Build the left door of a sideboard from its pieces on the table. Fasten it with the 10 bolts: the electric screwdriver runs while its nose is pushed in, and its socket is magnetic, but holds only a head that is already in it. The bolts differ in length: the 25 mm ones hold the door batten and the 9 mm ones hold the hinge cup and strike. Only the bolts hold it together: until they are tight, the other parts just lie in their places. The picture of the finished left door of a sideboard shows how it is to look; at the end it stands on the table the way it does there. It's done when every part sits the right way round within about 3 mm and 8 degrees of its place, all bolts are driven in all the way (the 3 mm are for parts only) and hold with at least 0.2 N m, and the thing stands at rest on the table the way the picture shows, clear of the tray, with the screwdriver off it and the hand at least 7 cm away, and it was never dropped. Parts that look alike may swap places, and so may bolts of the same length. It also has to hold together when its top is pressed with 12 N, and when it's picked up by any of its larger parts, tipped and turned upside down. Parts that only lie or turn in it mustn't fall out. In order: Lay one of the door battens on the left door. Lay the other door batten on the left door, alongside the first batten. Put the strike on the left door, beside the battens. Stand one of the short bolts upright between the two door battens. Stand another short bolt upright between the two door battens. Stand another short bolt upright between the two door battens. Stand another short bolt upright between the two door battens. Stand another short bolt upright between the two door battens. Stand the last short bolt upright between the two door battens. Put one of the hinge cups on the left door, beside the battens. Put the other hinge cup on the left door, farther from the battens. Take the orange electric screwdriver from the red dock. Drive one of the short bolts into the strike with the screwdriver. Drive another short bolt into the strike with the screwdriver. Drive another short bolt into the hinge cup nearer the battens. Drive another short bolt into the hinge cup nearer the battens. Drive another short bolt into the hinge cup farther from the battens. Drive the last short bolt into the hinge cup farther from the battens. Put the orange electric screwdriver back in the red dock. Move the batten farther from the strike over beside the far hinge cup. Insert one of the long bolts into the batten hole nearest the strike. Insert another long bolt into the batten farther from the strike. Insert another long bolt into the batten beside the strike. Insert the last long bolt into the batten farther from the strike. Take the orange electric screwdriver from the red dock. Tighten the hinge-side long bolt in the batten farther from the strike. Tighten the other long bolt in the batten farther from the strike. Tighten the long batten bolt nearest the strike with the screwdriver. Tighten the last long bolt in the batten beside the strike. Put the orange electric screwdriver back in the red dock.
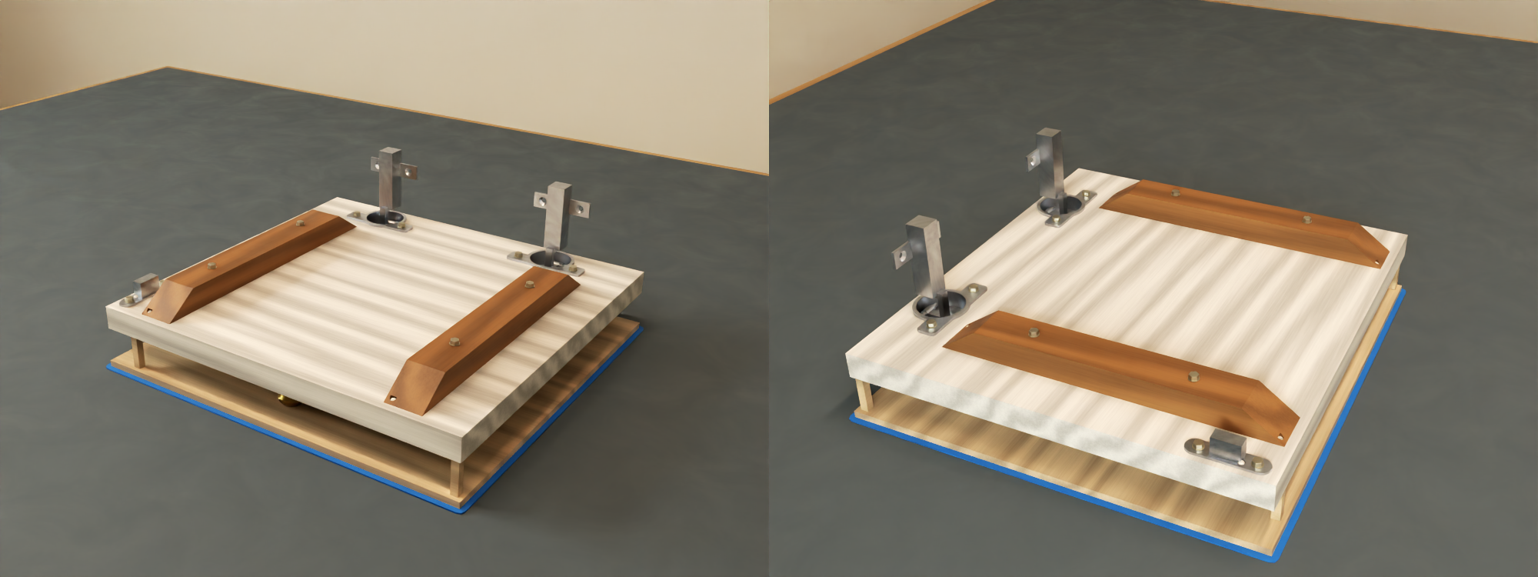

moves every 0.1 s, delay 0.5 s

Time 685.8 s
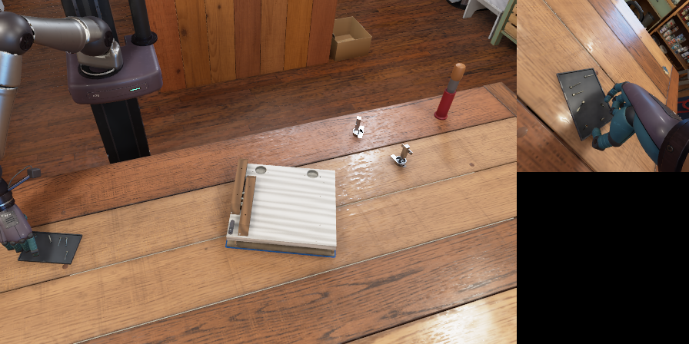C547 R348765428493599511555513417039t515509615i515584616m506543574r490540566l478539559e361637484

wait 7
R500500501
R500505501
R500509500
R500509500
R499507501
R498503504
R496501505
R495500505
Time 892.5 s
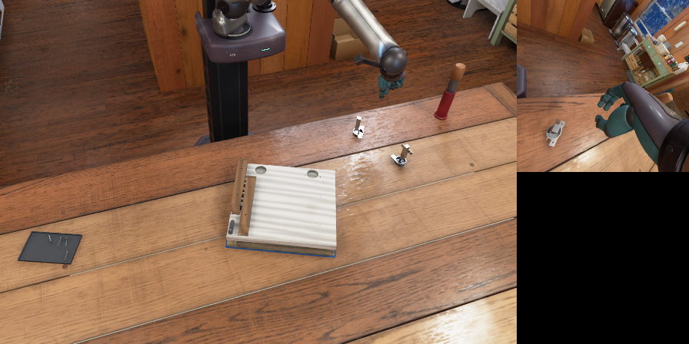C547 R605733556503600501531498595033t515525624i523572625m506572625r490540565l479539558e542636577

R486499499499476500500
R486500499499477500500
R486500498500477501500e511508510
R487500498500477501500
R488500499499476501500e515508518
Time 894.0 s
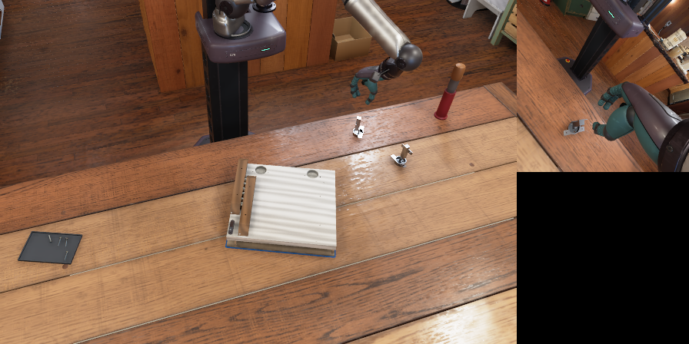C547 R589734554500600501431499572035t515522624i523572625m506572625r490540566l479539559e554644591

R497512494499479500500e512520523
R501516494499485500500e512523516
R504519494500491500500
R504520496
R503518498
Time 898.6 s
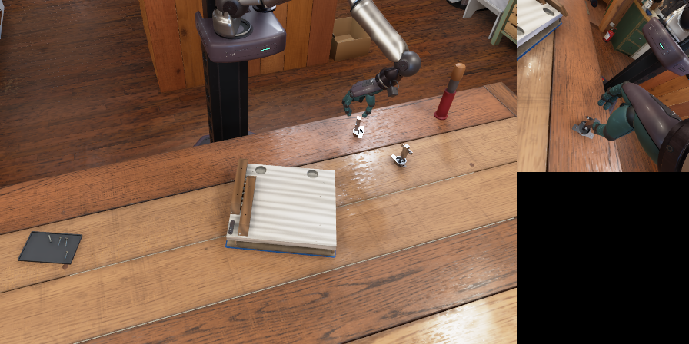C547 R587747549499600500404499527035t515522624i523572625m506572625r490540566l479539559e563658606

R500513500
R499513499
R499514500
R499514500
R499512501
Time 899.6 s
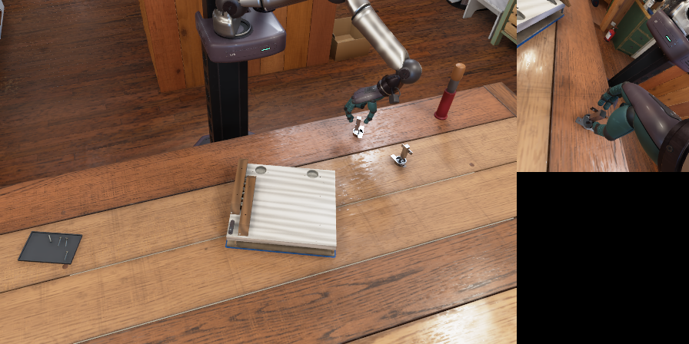C547 R590756550499600500404499526035t515522624i523572625m506572625r490540566l479539559e565665604

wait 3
Rt500504500i500496500m500495500
hold
Rt500504500i500496500m500495500
Rt500504500i500496500m500496500
Rt500499500i501500500m500499500
Rt500504499i500498500m500497499r500500499l500500499
Rt501511497i500495499m500495498r500500497l500500498
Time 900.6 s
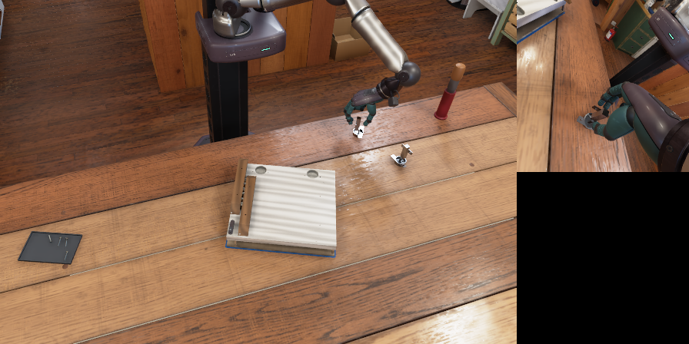C547 R590757550499600500404499526029t515525624i523569625m506568625r490540566l479539559e565666604

Rt501517495i499492498m500492497l501500497
Rt501514496i499493498r500500497
Rt500508498i499495499m500495499r500500497l501501497
Rt500508498m500494498
Rt500509498i499495499r500500497l500500498
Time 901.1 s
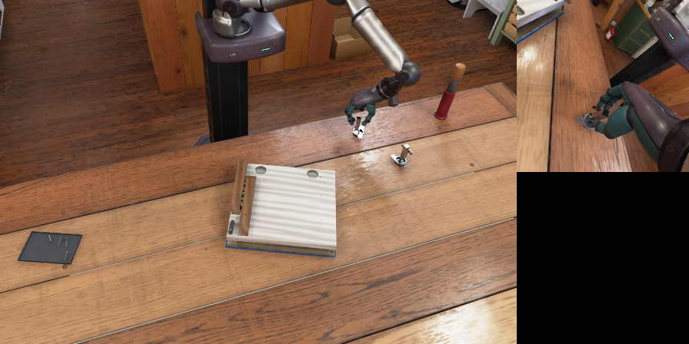C547 R590757550499600500404499526019t515530623i524565625m506563624r490540565l479539559e565666604

Rt501510497i500494499m499494498r500500497l500500498
Rt501511497m499493498l500500498
Rr500501497l500501498
Rt500512496i499494498
R498498501t500513496i499493498m500493498l500501499
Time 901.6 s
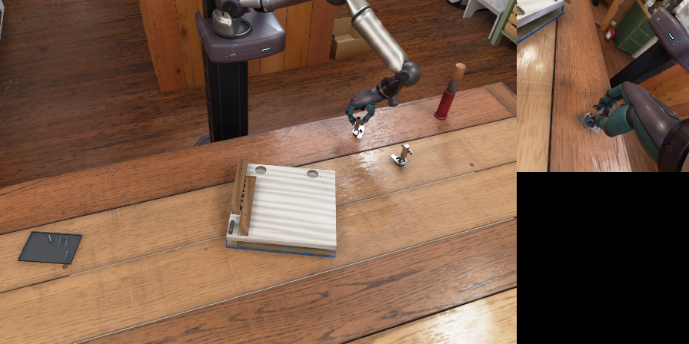C547 R590757550499600500404499526010t516536622i523561624m507560624r490540561l480540555e565666604

R498494501m500493497r500501499
R498489501l500501499
R499483501r499501499
R499483501i499494498r499501499
Rr500502499
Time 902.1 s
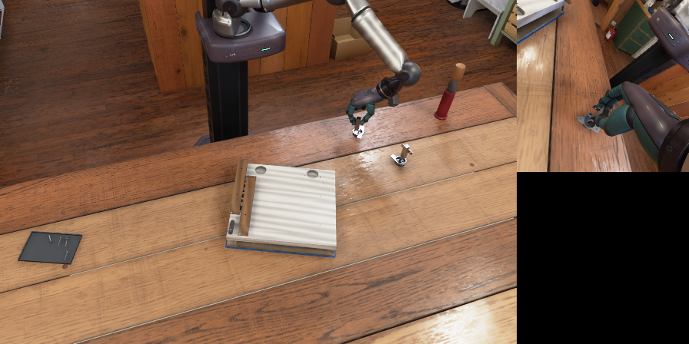C547 R590757550499600500404499526009t516536623i524560625m506559625r490541557l479541552e565666604

hold
Rr500501500
hold
hold
hold
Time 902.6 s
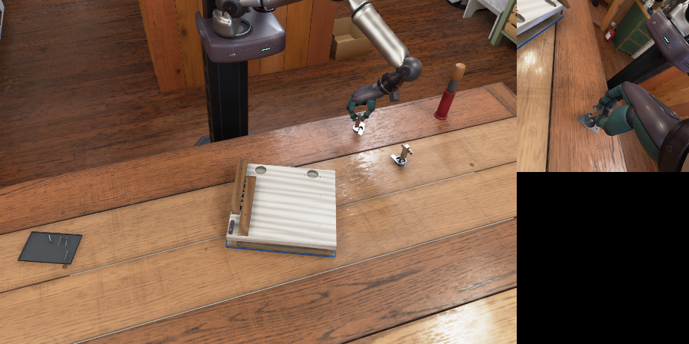C547 R590752551499600500404499526009t516536623i524560625m506559625r490543556l479542551e564662605

hold
hold
hold
hold
hold
hold
hold
Rt501514495
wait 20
R499497501
R499491501
R497483500m500492497
R488474495500504499500
R478469488500509499500
R466470481500514499500
R459475476500518499500
R455480473500521500500
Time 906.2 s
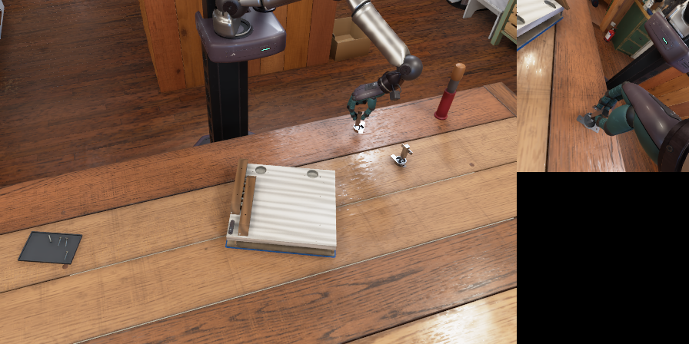C547 R589750551499600500404499526009t516536623i524560625m506559625r490543556l479542551e564661606

R454484473500522500500
R453486472500521500500m499492496
R453488472500521500500i499495498
R453490472500521500500
R454491472500522500500
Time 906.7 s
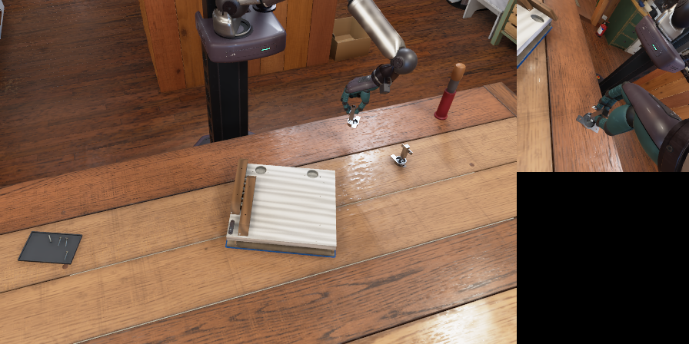C547 R576738542501600500411501546009t516536623i524560625m507559625r490543556l479542551e560651601

R454491471500522500500t501514495
R453492471500521500500
R453492472500521500500
R453493472500521500500
R453493472500521500500
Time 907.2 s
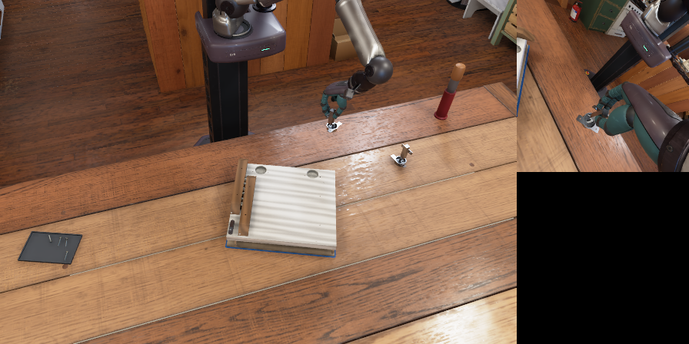C547 R559734531500600500428501569009t516536623i524560625m506559625r490543556l479542551e555647589

R453494471500521500500
R452495471500521500500
R452496470500522499500
R452497470500522499500
R453500471500522500500
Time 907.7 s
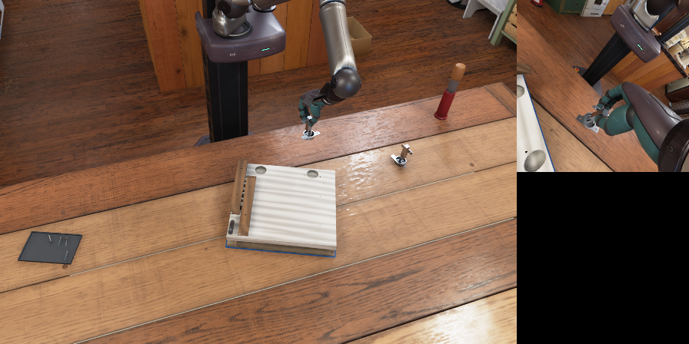C547 R539731518500600500454500589009t516536623i523561625m506559625r490543556l479542551e548646575

R455505473500520500500
R459512477500517500500
R470517484500512500500
R482520491
R492519496
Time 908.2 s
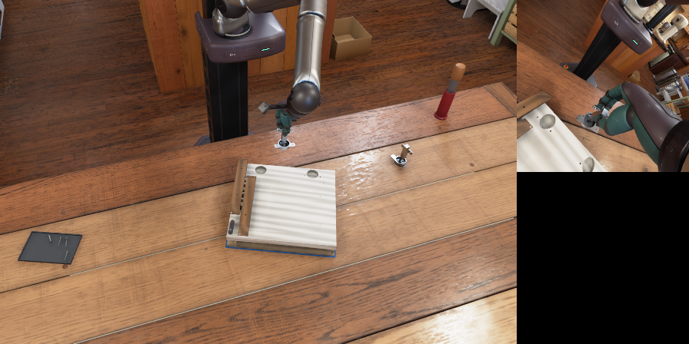C547 R519730505501600500485500599009t516536623i523561625m506559625r490543556l479542551e536649558

R497517499
R498516501
R499515501
R499510502
R499504501500500499500
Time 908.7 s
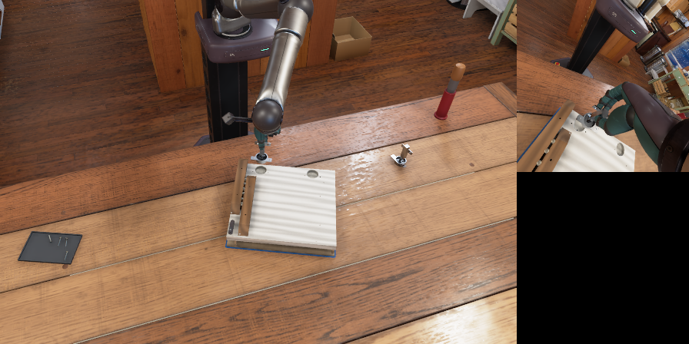C547 R506736496500600500505500600009t516536623i523561625m506559625r490543556l479542551e527656548

Ri499495499
hold
hold
hold
hold
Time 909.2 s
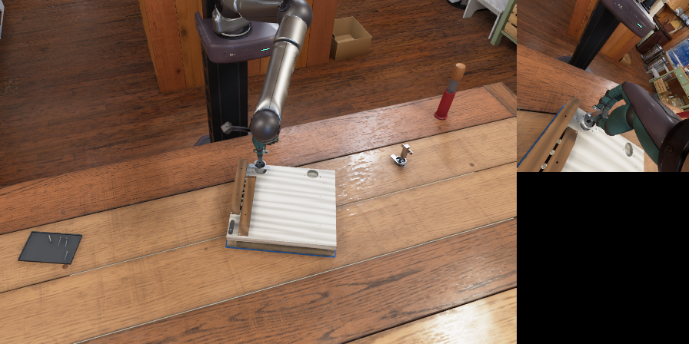C547 R505743496500600500505500600009t516536623i523561625m506559625r490543556l479542551e527659547

hold
hold
hold
hold
hold
hold
hold
hold
Rt500514495
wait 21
Rt499514495
hold
hold
hold
hold
hold
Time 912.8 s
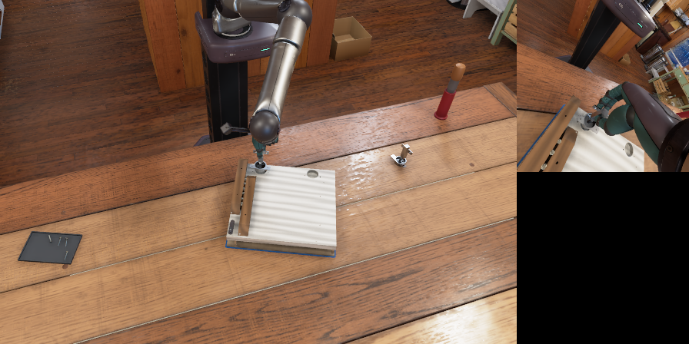C547 R505743496501600500505500600009t516536623i523561625m506559625r490543556l479542551e527659547

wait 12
R498500501500499498500
R498500500500498496500t500513495
R497501499501497494500
R497500498501497493500
R496501499501498494500
R497500500500499496500
R499501500500499498500
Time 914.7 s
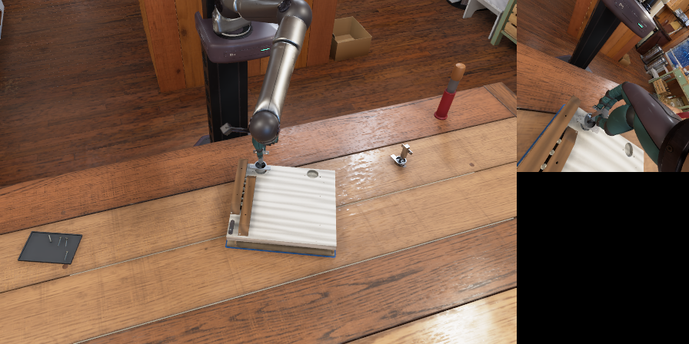C547 R505743496504600501503499600009t516536623i523561625m506559625r490543556l479542551e527658547

R500501500
hold
R499501501
R498500501
R497500502
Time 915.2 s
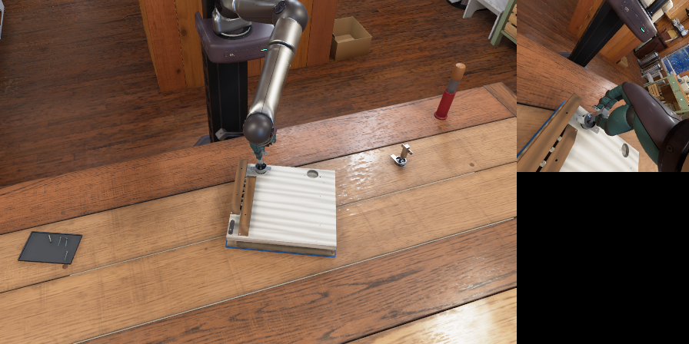C547 R505744495510599502501498600009t516536623i523561625m506559625r490543556l479542551e524659545

R498500501m499491496
R499501501500500502500i500495498
R501502501500500503500
R503502501500500505500
R503502501500499506500i499496499
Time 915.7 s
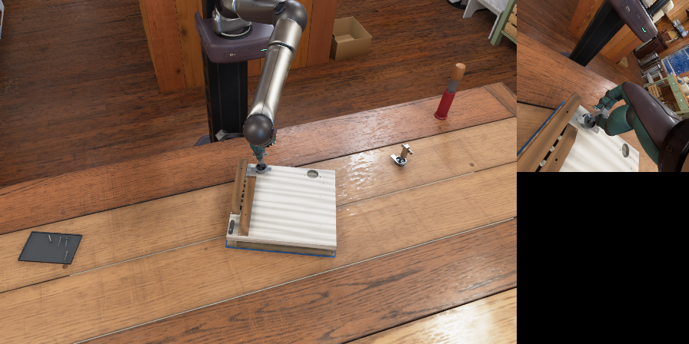C547 R504744496510599502500498600009t516536623i523561625m506559625r490543556l479542551e524659545

R503502500500497506500
R502503500500494505500
R502502500500494504500
R501502501500496502500
R500501501500500501500
